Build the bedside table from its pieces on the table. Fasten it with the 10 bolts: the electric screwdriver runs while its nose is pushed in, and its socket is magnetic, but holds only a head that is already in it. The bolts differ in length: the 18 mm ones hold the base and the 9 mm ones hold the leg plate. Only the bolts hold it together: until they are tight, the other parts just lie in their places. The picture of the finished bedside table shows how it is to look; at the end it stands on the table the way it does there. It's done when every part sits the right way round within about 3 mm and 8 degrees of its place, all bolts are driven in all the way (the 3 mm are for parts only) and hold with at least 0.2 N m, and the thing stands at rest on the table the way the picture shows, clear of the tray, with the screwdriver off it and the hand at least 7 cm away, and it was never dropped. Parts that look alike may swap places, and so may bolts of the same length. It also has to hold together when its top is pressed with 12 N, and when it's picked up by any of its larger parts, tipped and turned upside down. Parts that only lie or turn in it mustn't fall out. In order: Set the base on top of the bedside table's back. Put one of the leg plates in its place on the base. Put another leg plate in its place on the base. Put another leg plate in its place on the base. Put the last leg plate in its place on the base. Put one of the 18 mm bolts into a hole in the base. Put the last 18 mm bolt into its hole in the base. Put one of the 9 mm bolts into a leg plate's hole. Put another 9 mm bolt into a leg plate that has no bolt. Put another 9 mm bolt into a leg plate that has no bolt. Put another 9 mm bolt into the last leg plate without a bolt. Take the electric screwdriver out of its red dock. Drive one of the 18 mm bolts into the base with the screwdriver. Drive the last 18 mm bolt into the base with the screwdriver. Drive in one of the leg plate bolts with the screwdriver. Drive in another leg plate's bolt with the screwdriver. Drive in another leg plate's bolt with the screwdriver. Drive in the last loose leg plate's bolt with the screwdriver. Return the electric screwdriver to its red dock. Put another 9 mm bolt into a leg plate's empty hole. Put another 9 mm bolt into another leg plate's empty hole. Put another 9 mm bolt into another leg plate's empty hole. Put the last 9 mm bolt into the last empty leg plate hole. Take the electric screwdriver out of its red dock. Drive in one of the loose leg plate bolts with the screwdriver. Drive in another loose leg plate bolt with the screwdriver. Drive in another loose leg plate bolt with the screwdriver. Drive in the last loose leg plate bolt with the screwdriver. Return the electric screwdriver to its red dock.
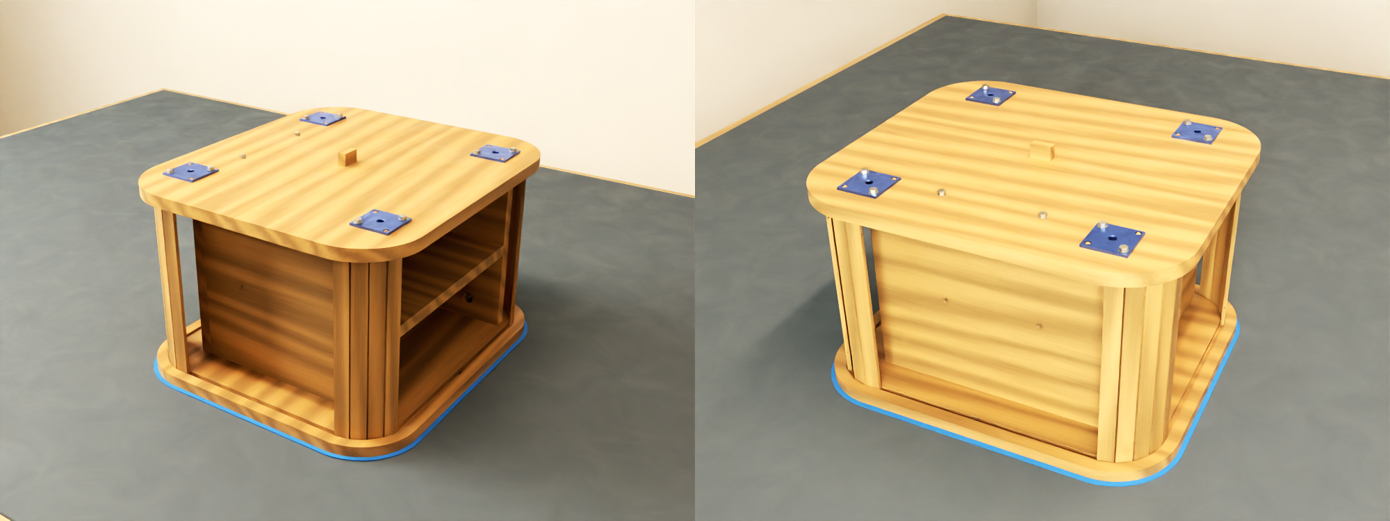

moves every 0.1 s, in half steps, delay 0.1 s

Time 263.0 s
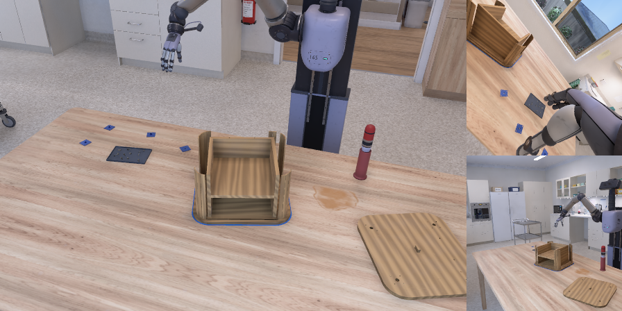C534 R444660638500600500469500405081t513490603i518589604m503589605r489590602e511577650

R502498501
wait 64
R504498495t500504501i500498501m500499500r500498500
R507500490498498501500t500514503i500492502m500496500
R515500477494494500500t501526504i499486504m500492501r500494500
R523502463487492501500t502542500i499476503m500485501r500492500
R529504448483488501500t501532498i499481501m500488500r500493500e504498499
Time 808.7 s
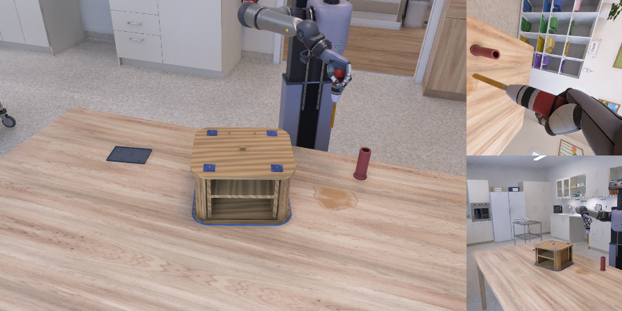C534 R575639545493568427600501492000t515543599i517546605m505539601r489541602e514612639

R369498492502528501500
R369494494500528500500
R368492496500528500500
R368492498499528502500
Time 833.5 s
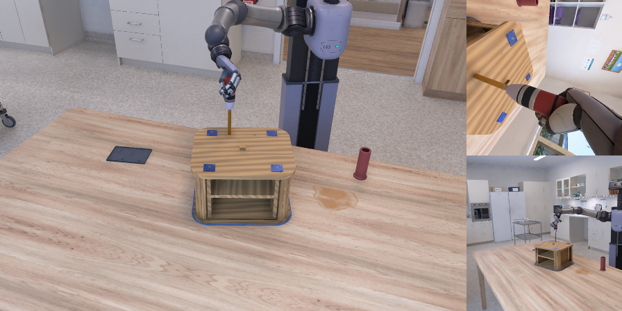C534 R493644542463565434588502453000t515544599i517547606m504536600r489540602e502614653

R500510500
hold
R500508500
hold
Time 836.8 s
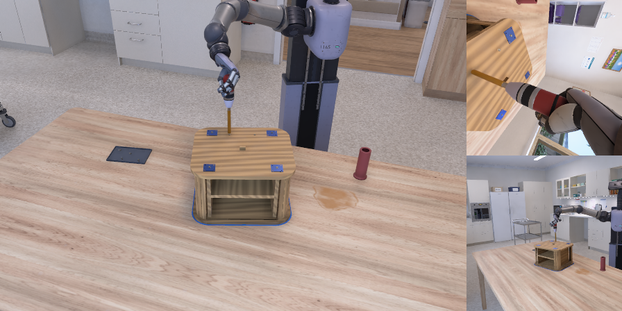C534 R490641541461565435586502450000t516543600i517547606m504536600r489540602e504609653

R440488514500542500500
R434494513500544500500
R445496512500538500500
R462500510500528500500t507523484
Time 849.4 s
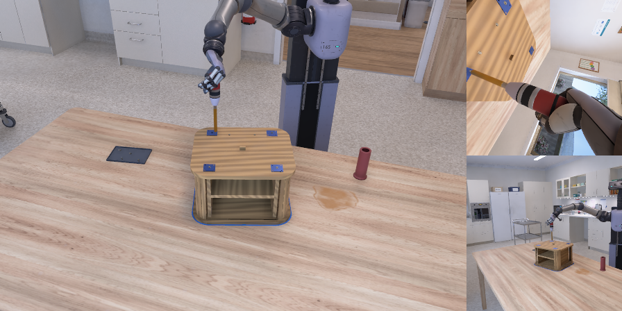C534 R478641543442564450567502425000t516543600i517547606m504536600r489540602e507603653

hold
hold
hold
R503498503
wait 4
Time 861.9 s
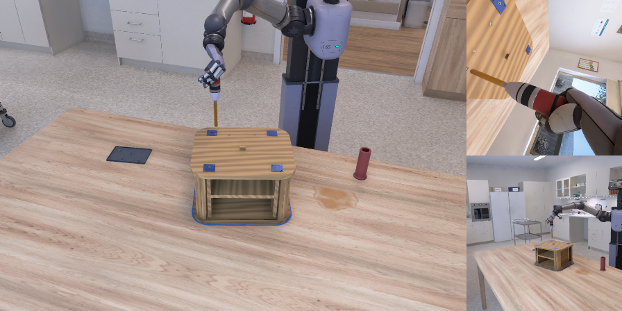C534 R478636543442564450567502425000t516543600i517547606m504536600r489540602e508601653

B511504482
Rt507523484 B517506471
B523507461
B529509452
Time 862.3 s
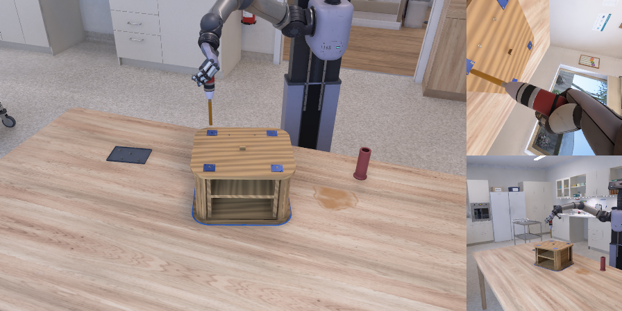C534 R470636546439564453562501421000t516543600i517547606m504536600r489540602e507601654

B534510443
Rt507523485 B538512436
B542512430
B545513425
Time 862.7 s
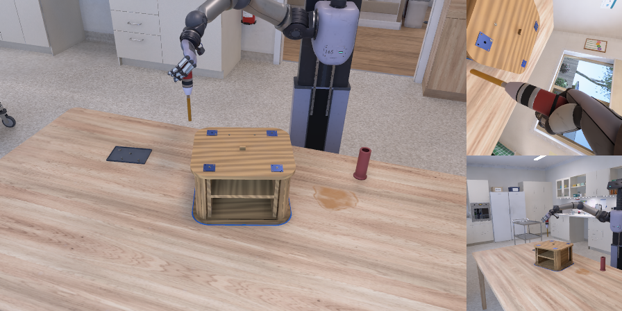C534 R450636557432564465547501412000t516543600i517547606m504536600r489540602e504601656

B547513421
B548514419
B549513419
B548513421
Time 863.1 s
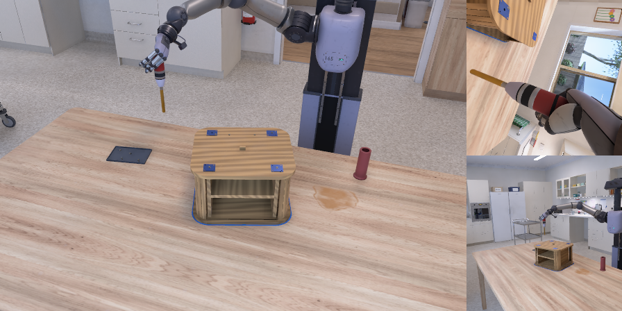C534 R425636576425564482525501403000t516543600i517547606m504536600r489540602e502601660

B546513424
B543513428
B539512433
B535510440
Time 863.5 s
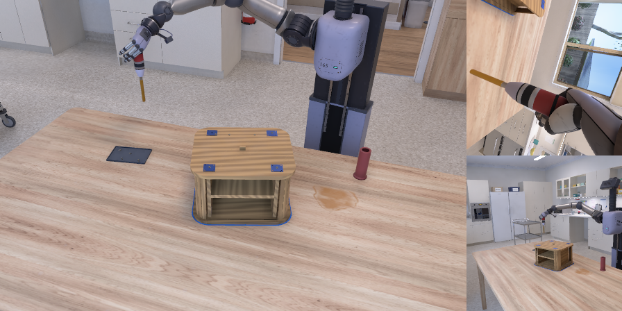C534 R407636599423564499503502400000t516543600i517547606m504536600r489540602e500601664

B531509448
R504496501 B525508457
B519506467
B513504478
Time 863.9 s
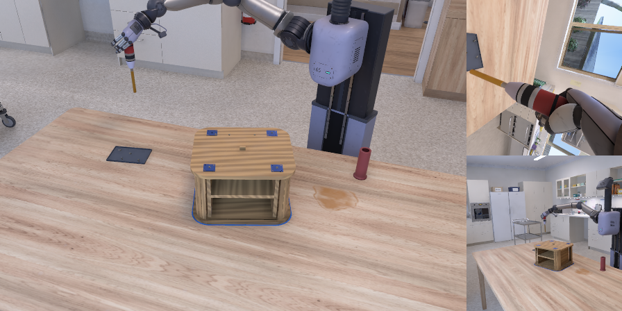C534 R397636617424564511487502401000t516543600i517547606m504536600r489540602e500601667

B507503489
hold
hold
hold
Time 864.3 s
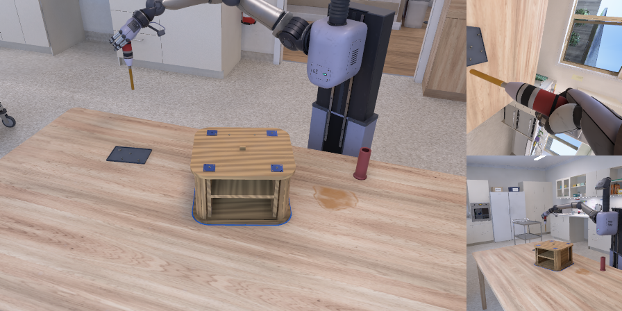C534 R396636620424564512485502401000t516543600i517547606m504536600r489540602e500601667

hold
hold
hold
hold
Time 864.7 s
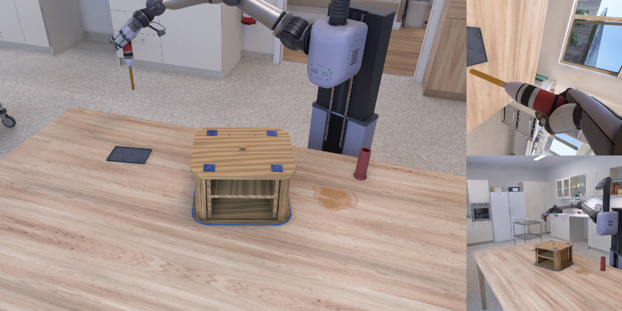C534 R396636620424564512485502401000t516543600i517547606m504536600r489540602e500601667

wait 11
R508496492500498500500
R517496482500496500500
R532498459500492500500
R547498434500488500500
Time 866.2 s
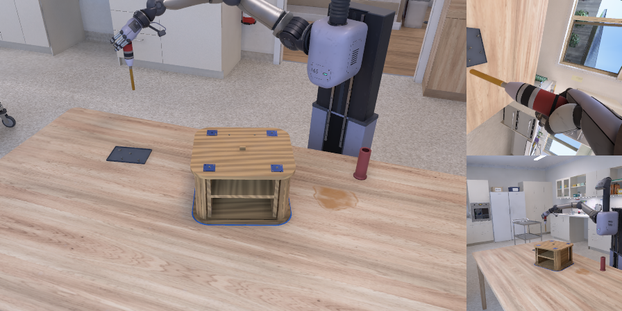C534 R399636616424564510488501401000t516543600i517547606m504536600r489540602e500600667

R560500411500482500500
R571500395500478500500
R577502389501476498500
R577500387501476498500
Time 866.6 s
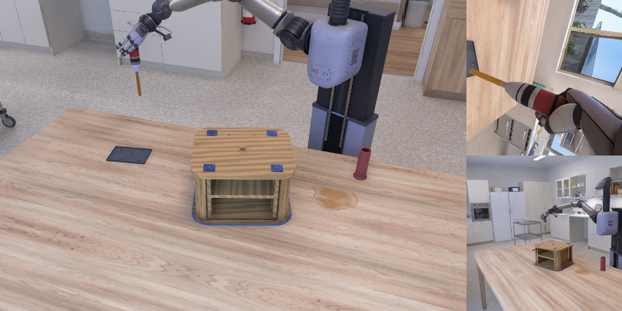C534 R407637602423564503497502400000t516543600i517547606m504536600r489540602e502595664

R577500387499476498500
R578502385499476498500t507523484
R579502383498474499500
R579500383500474500500
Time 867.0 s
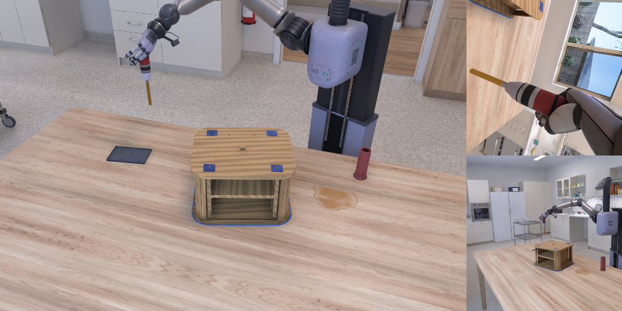C534 R419637584424564493510502401000t515543600i517547606m504536600r489540602e503592659

R580500383500474500500
R580500383500476500500
R581500381500476500500
R581500381500476500500
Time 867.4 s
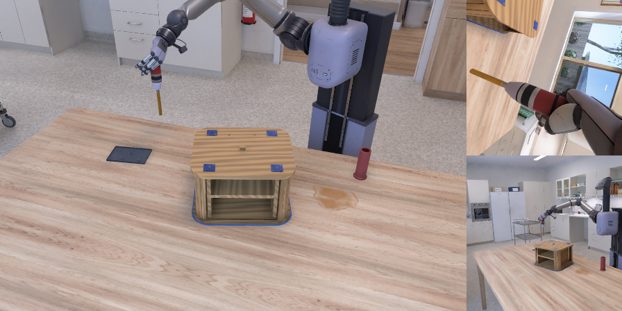C534 R431638565425564483523502403000t515543600i517547606m504536600r489540602e503590650

R579500381501474498500
R579500381501474498500
R579502383499474498500
R580500383498476499500
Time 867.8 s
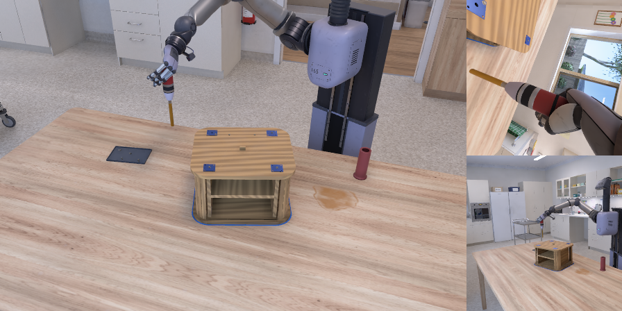C534 R443639546428564473536502407000t515543600i517547606m504536600r489540602e503591640

R580500383498476499500t507523485
R579496381500476500500
R579498381500474500500
R578500378500474500500
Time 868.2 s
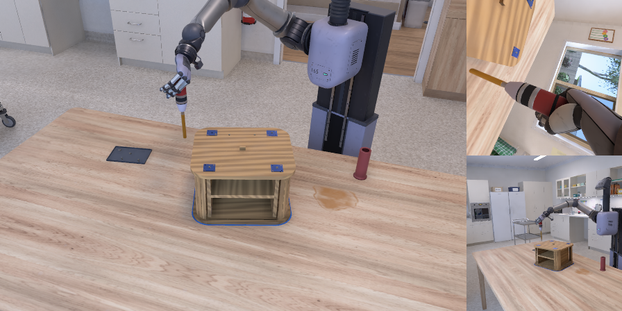C534 R455639527432564464548502412000t515543600i517547606m504536600r489540602e504594628

R577500380498474499500
R577500380498476499500
R575500388498476499500
R571500395500478500500
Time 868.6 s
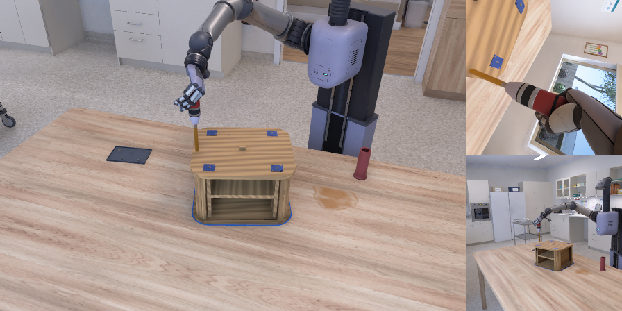C534 R467639508438564455560502420000t515543600i517547606m504536600r489540602e506601614

R559500415500482500500
R544500438500486500500
R529498462
hold
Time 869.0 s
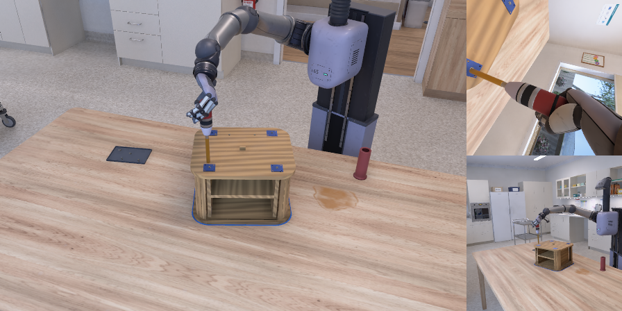C534 R475640496442564450566502425000t515543600i517547606m504536600r489540602e511608603

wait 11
Rt508523484
hold
hold
hold
hold
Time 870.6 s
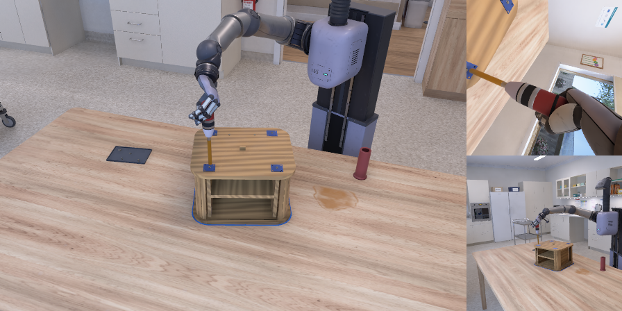C534 R475640495442564450567502426000t516543600i517547606m504536600r489540602e511608602

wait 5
R502498499
hold
R501498498
R501498498
Rt507523485
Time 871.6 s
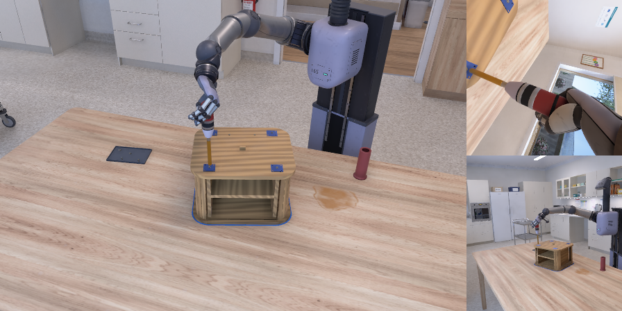C534 R475640494442564450567502426000t516543600i517547606m504536600r489540602e511609602

hold
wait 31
R505498504
R504500507
R505502512498500501500
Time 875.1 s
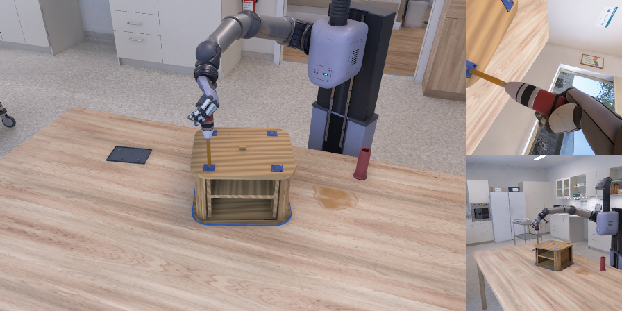C534 R475641494442564450567502426000t515543600i517547606m504536600r489540602e511609602

R504502514
R504502514
R506502510
R505506505
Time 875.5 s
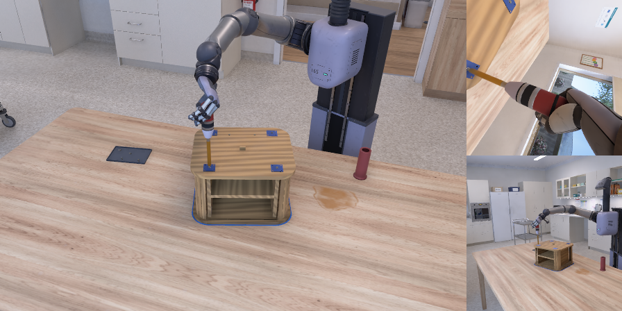C534 R475641496442563449567501426000t515543600i517547606m504536600r489540602e510608604

R503506503
hold
R504502501
R504502501
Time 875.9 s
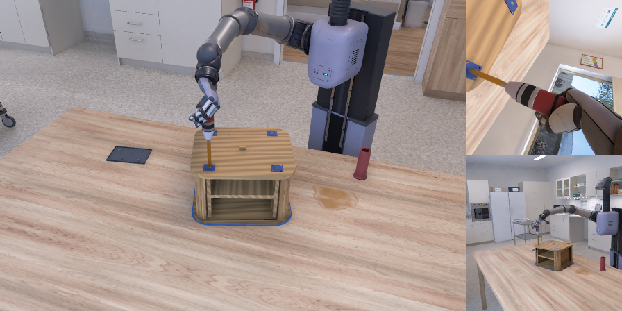C534 R475642496442563449567501426000t515543600i517547606m504536600r489540602e509608605

hold
R504504501
Rt508523484
R504506501
